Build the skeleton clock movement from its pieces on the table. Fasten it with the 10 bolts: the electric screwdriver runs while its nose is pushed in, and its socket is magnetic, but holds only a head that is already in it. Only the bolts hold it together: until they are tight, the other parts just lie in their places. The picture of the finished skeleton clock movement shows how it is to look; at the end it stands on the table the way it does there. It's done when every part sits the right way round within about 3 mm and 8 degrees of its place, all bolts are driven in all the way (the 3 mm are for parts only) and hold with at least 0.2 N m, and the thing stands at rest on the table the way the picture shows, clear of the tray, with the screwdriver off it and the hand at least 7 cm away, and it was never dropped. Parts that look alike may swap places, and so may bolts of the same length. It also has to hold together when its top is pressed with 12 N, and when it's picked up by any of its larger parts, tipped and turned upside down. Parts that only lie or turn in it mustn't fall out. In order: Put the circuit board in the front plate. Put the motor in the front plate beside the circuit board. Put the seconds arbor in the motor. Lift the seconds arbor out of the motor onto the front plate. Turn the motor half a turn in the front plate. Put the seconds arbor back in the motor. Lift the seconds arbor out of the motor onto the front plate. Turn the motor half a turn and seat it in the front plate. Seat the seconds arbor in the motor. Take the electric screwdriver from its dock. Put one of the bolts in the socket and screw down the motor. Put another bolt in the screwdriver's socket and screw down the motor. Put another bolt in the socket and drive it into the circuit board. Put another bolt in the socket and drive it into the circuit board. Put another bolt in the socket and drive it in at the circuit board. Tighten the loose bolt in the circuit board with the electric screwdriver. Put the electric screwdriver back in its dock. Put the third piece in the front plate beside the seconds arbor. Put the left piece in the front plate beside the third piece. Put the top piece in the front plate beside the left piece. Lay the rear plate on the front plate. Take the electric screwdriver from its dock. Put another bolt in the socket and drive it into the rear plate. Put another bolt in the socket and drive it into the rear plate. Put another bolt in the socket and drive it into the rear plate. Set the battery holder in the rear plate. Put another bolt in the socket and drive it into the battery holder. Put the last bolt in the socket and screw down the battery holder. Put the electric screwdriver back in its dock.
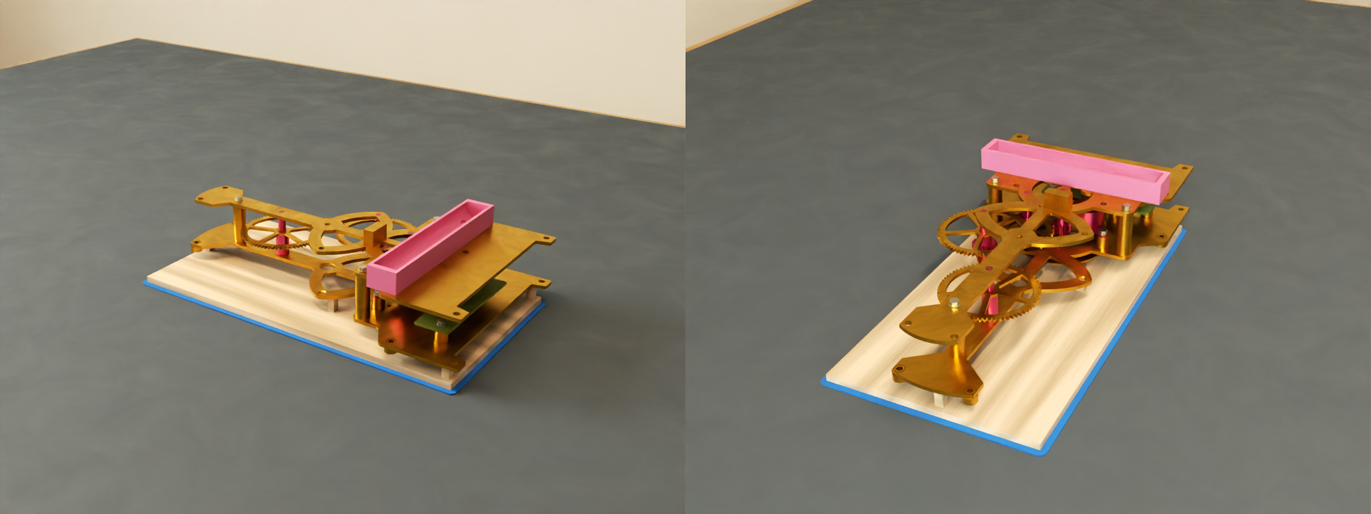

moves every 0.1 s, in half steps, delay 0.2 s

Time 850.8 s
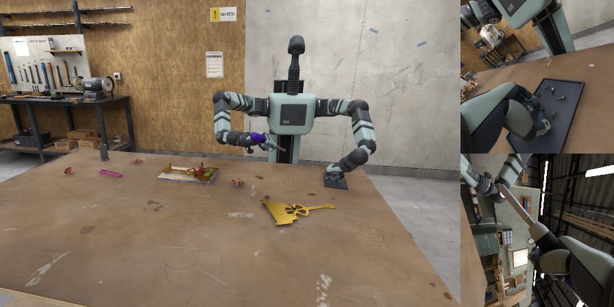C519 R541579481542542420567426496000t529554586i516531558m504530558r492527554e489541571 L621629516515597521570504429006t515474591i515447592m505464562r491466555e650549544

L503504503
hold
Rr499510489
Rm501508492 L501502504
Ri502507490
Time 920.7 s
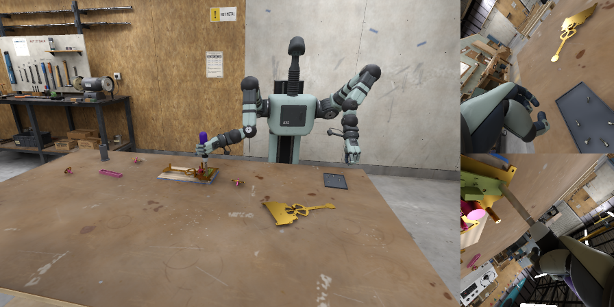C519 R458590519403511523478514403000t529554586i516531557m505530557r492527553e524523562 L632606508499600501511499599005t514474590i515448591m506464562r491466555e672512571

R527424492496484490500 L499508518504534507500
R555444481491468478500 L497510514504538507500
R576468476487458471500 L496512513504538507500
R582488473485452466500r500510490e452452576 L495512511504536507500
R583500469485448464500 L493512513503538508500
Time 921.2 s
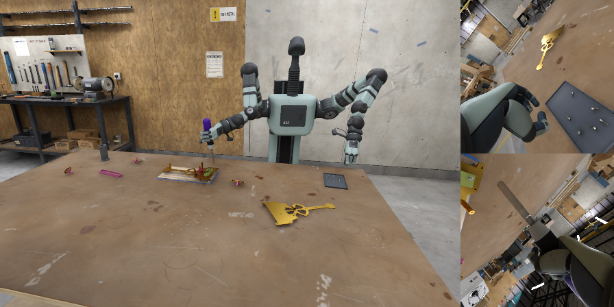C519 R468575515403524503500510401000t529554586i517531557m505530557r492528553e523505577 L631609512495600506541497591005t514474590i515448591m506464562r491466555e682517573

R581504467484446462500 L492512514503538508500
R583504466484446462500r499510490 L495512514504538507500
R586504463485448461500 L495512514504538507500
R584502462485448461500 L495512514504536507500
R584500462484446462500 L495512514504536507500
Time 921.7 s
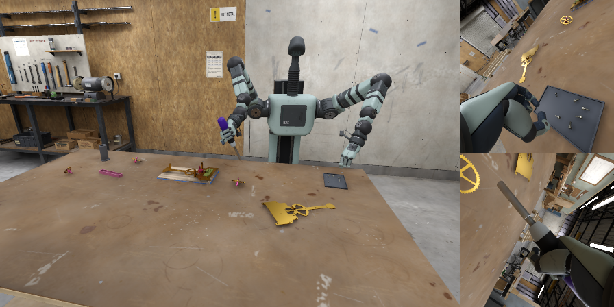C519 R492577504426550455546489412000t529554586i517531557m505530557r493528553e503503595 L629612515491599512570497571005t514474590i515448591m506464562r491466555e687523571

R581502462482446461500 L495512514504536507500
R583506463482446461500 L495512514503538508500
R583506460484446462500e448582461 L493512513503538508500
R584504459484446462500 L495512514504538507500
R584504462484446462500 L495514514504536507500
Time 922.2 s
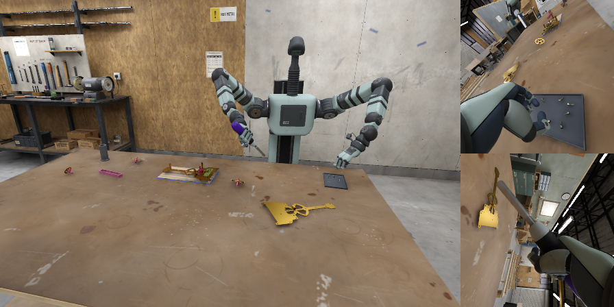C519 R519579490481557420574454450000t529554586i517531557m505530557r493528553e484519594 L627616519490598520592501539005t514474590i515448591m506464562r491466555e686527567

R579506467484448462500 L496514513504536507500
R570506473487454468500r498510490 L497520511503528506500
R558502478488462475500 L499526507500516503500
R542502485491472480500 L501524504
R529502490494480486500 L501516504
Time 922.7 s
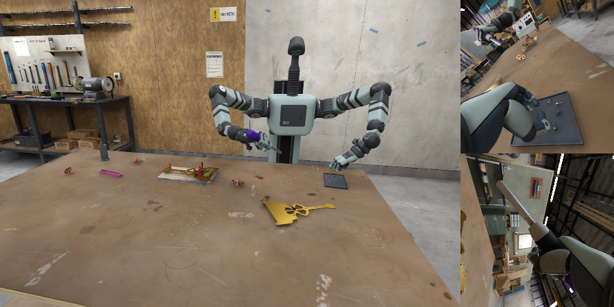C519 R537580482527546415571431485000t529554586i517531557m505530557r492528553e485538577 L626621522492597524599504516005t514474590i515448591m506464562r491466555e682532561

R517500494497488492500m499508493 L501510504
R506498500r499510491
Ri502507491
hold
hold
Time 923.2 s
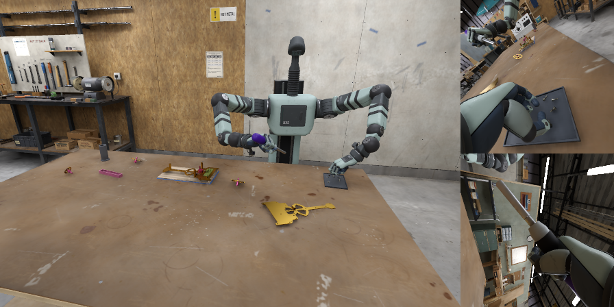C519 R541580480538541417567426494000t529553586i517531557m504530557r492527552e487544572 L626624522492597524599505516005t514474590i515448591m506464562r491466555e682533560

R501498501501500501500m501508493
Rr499510492
R500496503i501507491
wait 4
Rm500508492
Ri500507491
hold
hold
hold
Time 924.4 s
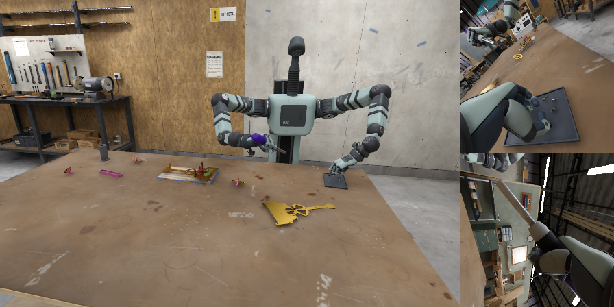C519 R541580480538541417567426494000t529554586i516531557m505530557r492527552e487544572 L626624522492597524599505516005t514474590i515448591m506464562r491466555e682533560

hold
hold
hold
Rr500511493
hold
hold
Ri501507491r499510492
hold
hold
Rm499508492
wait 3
Rr498510492
Rm500508492
hold
Rm501508492 L500500506
Ri502507491 L499504510
L496508516500498500500
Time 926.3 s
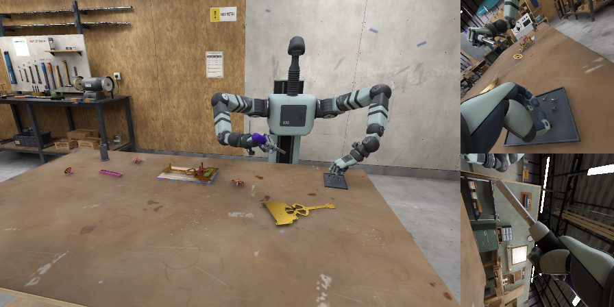C519 R541580480538541417567426494000t529554586i517531557m504530557r492528553e487544572 L626624522492597524599505516005t514474590i515448591m506464562r491466555e682533560

L496514521
L496516518501498501500e507514498
Rr500510492 L497516511
Ri501507491 L500514506
hold
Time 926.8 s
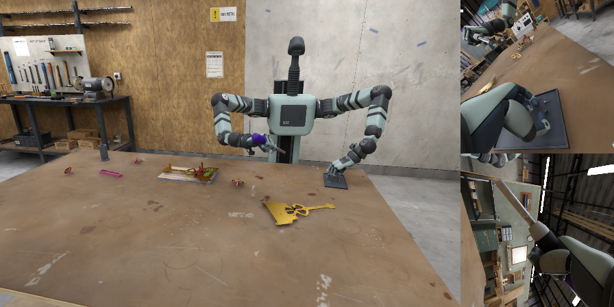C519 R541580480538541417567426494000t529554586i517531557m505530557r492528552e487544572 L625628526491596525598505517005t514474590i515448591m506464562r491466555e683535560

Rr499510492
hold
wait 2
Ri500507491 L500502503
L500504503
L501504501
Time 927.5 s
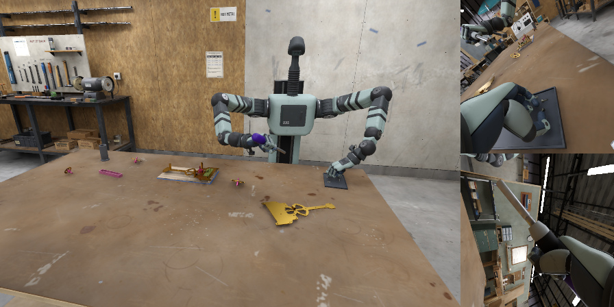C519 R541580480538541417567426494000t529554586i517531557m505530557r493528552e487544572 L625629526491596525598505517005t514474590i515448591m506464562r491466555e683536560

L501504501
Rr498510492
Rm499508492
hold
hold
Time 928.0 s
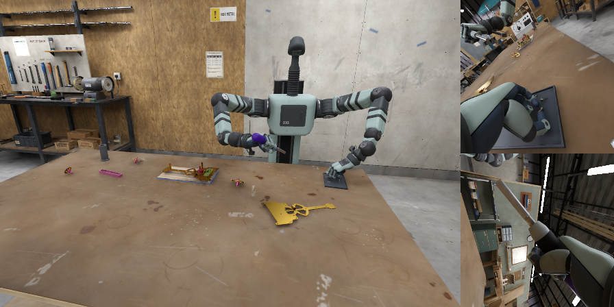C519 R541580480538541417567426494000t529554586i516531557m504530557r492528552e487544572 L625630526491596525598505517005t515473590i515448591m506464562r491466555e683536560

Ri501507491
Lt500500501
hold
Rm501508493r500510492
Lt500498500i500502500
L500500503t500496500i501504500
Lt500496500i501504500
Li500504500
Lt500497500i500504500
Ri502507491m500507492 Li500504500
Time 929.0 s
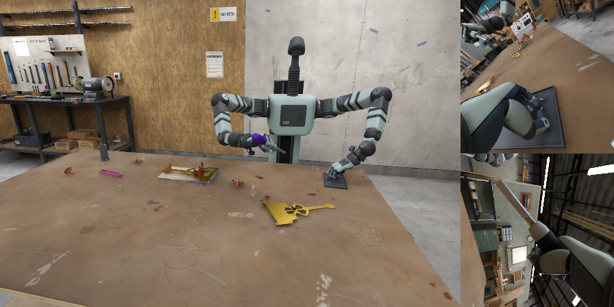C519 R541580480538541417567426494000t529554586i517531557m505531557r492528552e487544572 L625630526491596525598505517000t515470590i516452591m506464562r491466555e683536560

Lt500497500i501504500
Lt499497500i500504500
Ri501507491 Lt499497500
Lt500500499i500501499
Rr498510492 Lt501497498i501504497m500500498r500500498
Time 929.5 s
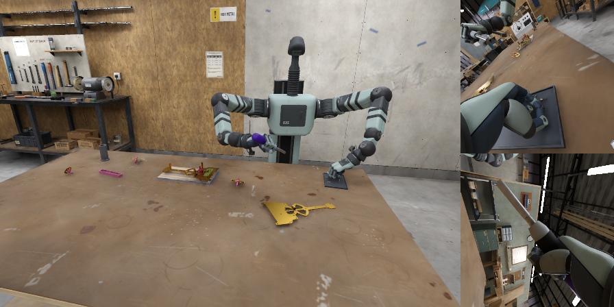C519 R541580480538541417567426494000t529554586i517531557m505530557r493528552e487544572 L625630526491596525598505517000t514467591i516456592m506464562r491466555e683536560

Lm500500497
Lt501496498i501505497r500500497
Lt500495498m500500497
Rr499510492 Lt501493497i502507496r500500498
L500496503t501492496i502508495m500500497r500500498
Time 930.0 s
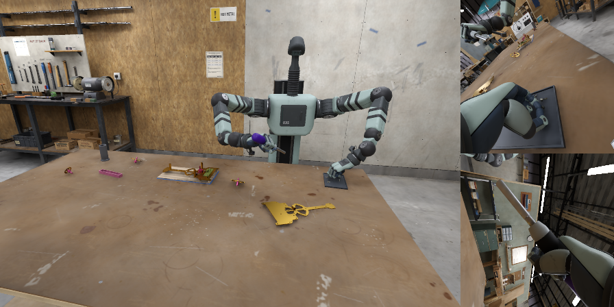C519 R541580480538541417567426494000t529554586i517531557m505530557r492528552e487544572 L625630526491596525598505517000t515467590i516456592m506464559r491466552e683537560

L500494503r500499498
Ri500507491 L501492501t501492496i500509494m500500498
L501494501t502491495i502510493m500499498r500499499
Lt502490494r500499499
Li502511492r500499499
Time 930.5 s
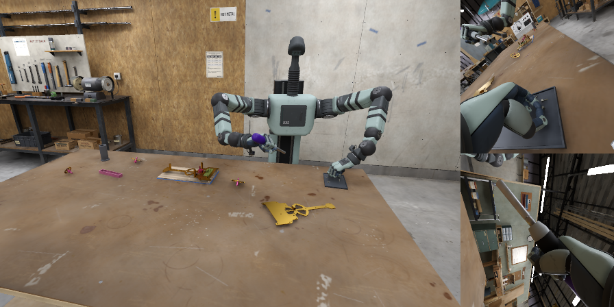C519 R541580480538541417567426494000t529554586i516531557m505530557r492528552e487544572 L625629526491596525598505517000t515467590i516456592m506463555r491465549e683536560

Lt502489494m500500499r500499499
Ri501507491 Lt502488493i502512491r500499499
L500498503m500500499r500500499
Lr500500499
Rr500510492 L500496503
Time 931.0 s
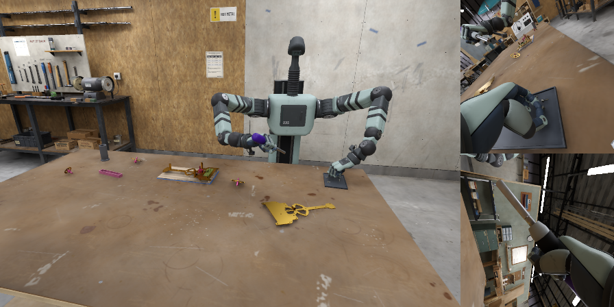C519 R541580480538541417567426494000t529554586i516531557m505530557r492528552e487544572 L625629526491596525598505517000t514466590i516456592m506463554r491464548e683536560

R503498503m499508492 L499488501
R504500504 L499478501m500499499
R509500505 L499478499503494500500
R511502505 L499484499504490501500
R516504504 L499490496506486503500
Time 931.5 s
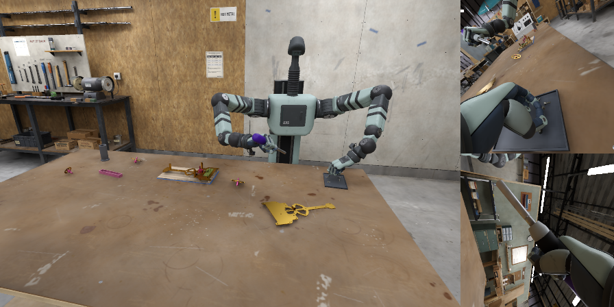C519 R542581480538541417567426494000t529554586i517531557m504530557r493528552e487544572 L624625525490596526598505520000t514466590i516456592m506462553r491464547e684534561

R517504502m500508492r499510492 L497494494506482503500
R518504504 L497494494509480503500
R521506507m501508492 L497494497510478504500
R523506505 L496494496510476504500
R523504502 L494494497509476505500
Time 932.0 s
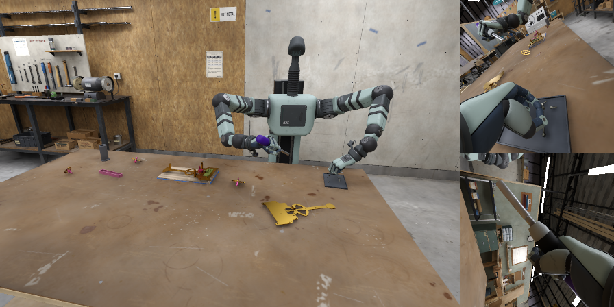C519 R547583480538541417567426494000t529554586i517531557m505530557r493528552e489545570 L623624524482594531593505537000t514466590i516456592m506462553r491464547e687535563

R521504501 L496494496509476505500
R523506502i502507491 L497494497510478504500
R521508504 L497492497510478504500
R521508504r498510492 L496492496510476504500
R521506504 L493492496510476504500t503488493
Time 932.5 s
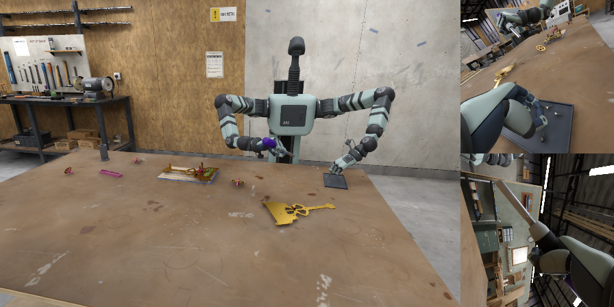C519 R553585480538541417567426494000t529554586i517531557m505530557r493528552e492546567 L622622522473590534583505555000t514466590i516456592m506462553r491464547e690537565

R523504505 L494494497510478504500
R523504505 L496496496507478504500
R520506505501500499500i501507491 L496496496507476504500
R520506505 L496494496510476504500
R520506505 L497492494510478504500
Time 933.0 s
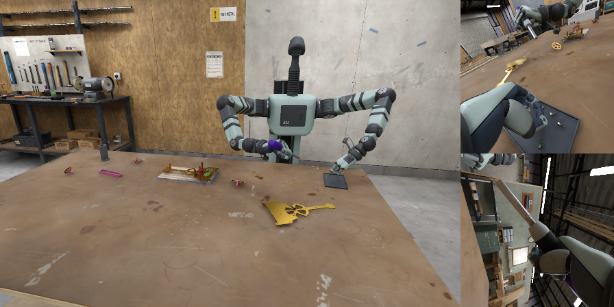C519 R558588480538541417567426494000t529554586i517531557m505530557r492528552e495547565 L620621521462586534569502572000t515466590i516456592m506462553r491464547e693538567

R520506505i500507490 L497492494510478504500
R520506505501500501500 L497494494510478504500
R520504505r499510493 L496494496510476504500
R520504505 L494494497510476504500
R521506504 L493492496507478504500
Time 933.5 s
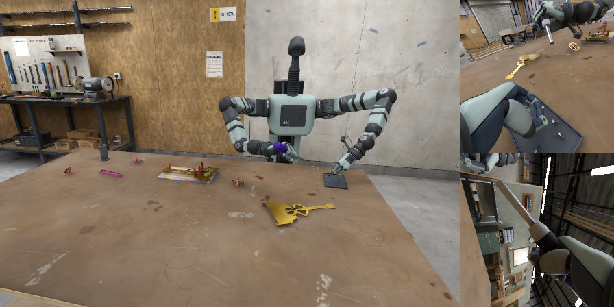C519 R564590481538542418567426494000t529554586i516531557m505530557r492528552e497548563 L619619519451581533552496585000t515466590i516456592m506462553r491464547e695539568

R521506504m499508492r500510492 L494492494507478504500
R523506502 L493492496510476504500
R523506502i501507491 L494492497510476504500
R521504501 L494494497510478504500e504506501
R520504502 L496494499510478504500
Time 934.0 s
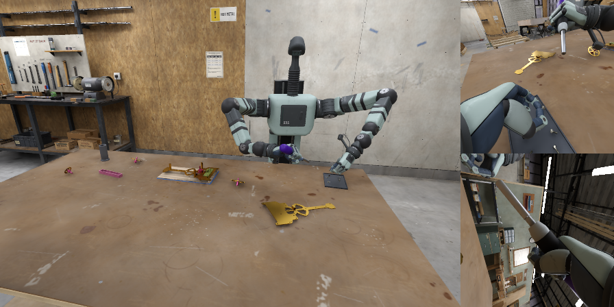C519 R570592481538542418567426494000t529554586i516531557m504530557r493528553e501550560 L617617517441576528532490594000t515467590i516456592m506462553r491464547e695539569

R521504504 L496494499510476504500
R520506502501500499500m501508492r499510492 L494492497509478503500
R520508502 L494494497509478503500
R521508504 L493494496510476504500
R521504504 L493494496510476504500
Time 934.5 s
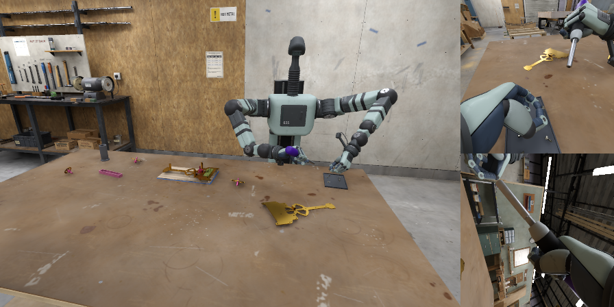C519 R576595481538542418567426493000t529554586i517531557m505530557r492528552e505552558 L615616515433571522512482598000t515467590i516456592m506462553r491464547e696539569

R520502505 L494494497510478504500
R520504505 L494492497507478504500
R521506507 L493494499507478504500
R521506507 L493494499510476504500
R521506507 L491494497510476504500
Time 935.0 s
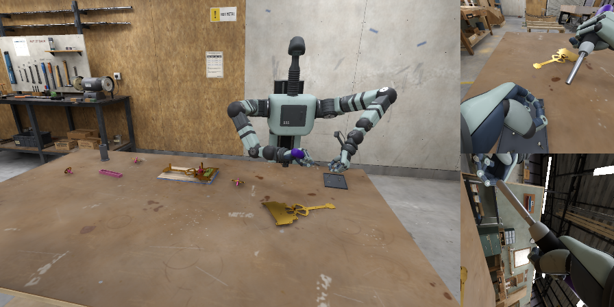C519 R582597481538542418567426493000t529554586i517531557m505530557r492528552e508553556 L613615514427567513492473596000t515467590i516456592m506462553r491464547e694538568

R519506507i502507491 L491492497509480503500
R514506508 L493494499509482503500
R510504510r498510492 L494494500506484503500
R507502510 L497494500504488501500
R506500508 L497496500504490501500
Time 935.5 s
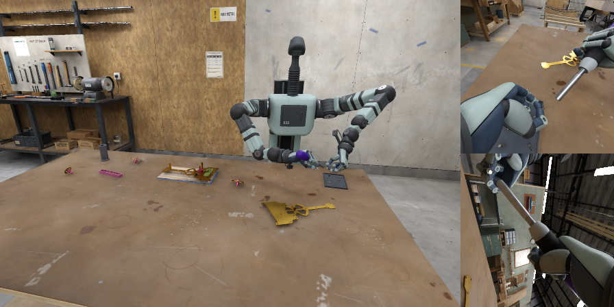C519 R586599482538542418567426493000t529554586i517531557m505530557r492528552e511555554 L612613512423564504476465590000t515467590i516456592m506462553r491464547e691535567

R504502507i501507491 L497496500504492501500
R503500506r499510492e499510499 L497496500501494501500
R501498504m499508492 L499498501501496501500e499502496
Ri500507491
L500500503
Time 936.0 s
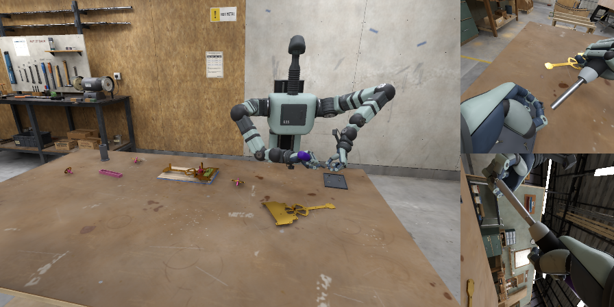C519 R588600483538542418567426493000t529554586i517531557m504530557r492528552e511556554 L611613512422562501470461587000t515467590i516456592m506462553r491464547e690533565

hold
hold
R500498503
Rm501508492
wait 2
Rr500510492
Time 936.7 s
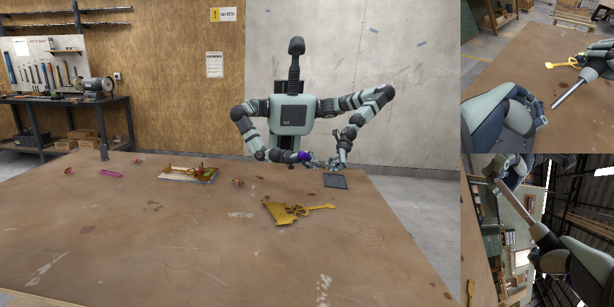C519 R588600483538542418567426493000t529554586i517531557m505530557r493528552e511557554 L611613512422562501470461587000t515467590i516456592m506462553r491464547e690534566

Ri501507490
hold
hold
hold
Rr499510492
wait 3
Ri502507491 Lt503489494
hold
hold
Rr498510492
R504494499m499508492
R513492493i501507491
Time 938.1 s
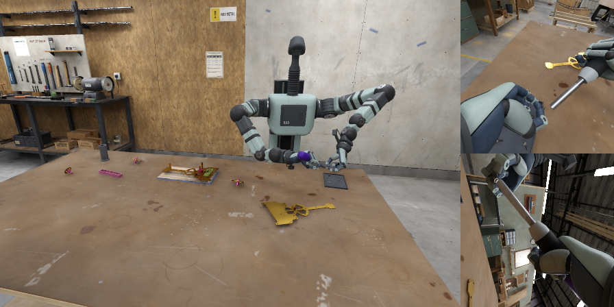C519 R588600483538542418567426493000t529554586i517531557m505530557r492528552e511557554 L611613512422562501470461587000t515467590i516457592m506462553r491464547e690534566

R511492494
L500496503
Ri500507491
hold
hold
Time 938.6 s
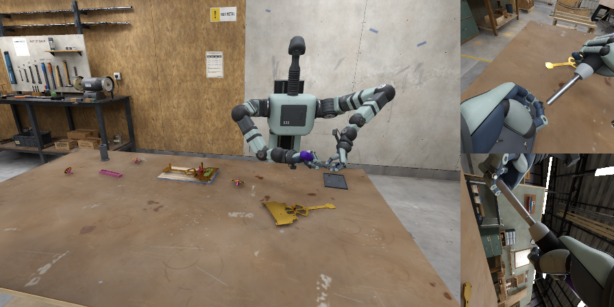C519 R590599482538542418567426493000t529554586i517531557m504530557r492528552e512557554 L611612512422562501470461587000t515467590i516457592m506462553r491464547e690534566

Rm501508492
Rr500510493
hold
hold
hold
Rr499510492
Ri501507490
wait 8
Ri502507491
hold
hold
Rm499508492r498510492
hold
Ri501507490
hold
R501498504r499510492
R504500507 Li503512490
R507502510i500507491m501508492
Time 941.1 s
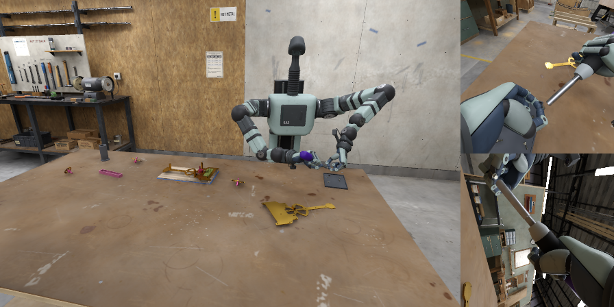C519 R590599482538542418567426493000t529554586i517531557m504530557r492528552e512557554 L611612512422562501470461587000t515467590i516457592m506462553r491464547e690534566

R506502508
R504502507
R502500507
R502500507 L499498501
R503498506r500510492
